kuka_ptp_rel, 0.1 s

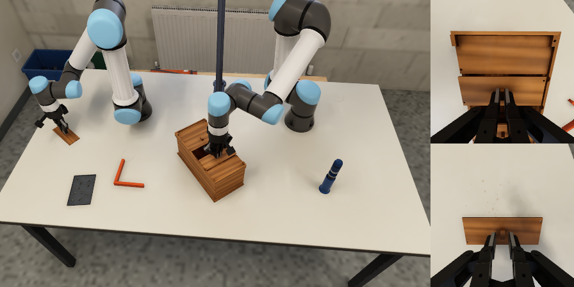R joints -82 -1 142 141 90 -45, 241 -737 43, 0 0 -100, -59 -81 0, 22. L joints 33 9 106 115 90 72, 428 26 179, 0 0 -100, 63 -78 0, 7. Camera 1195 72 1197, -62 -5 -78, -8 100 0

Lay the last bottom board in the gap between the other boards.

R: PTP_REL {A1 -0.01, A2 0.55, A3 0.15, A4 0.70, A5 0.00, A6 -0.01}
L: PTP_REL {A1 -0.09, A2 0.09, A3 0.07, A4 0.17, A5 0.00, A6 -0.09}
L: GRIP(0.0)
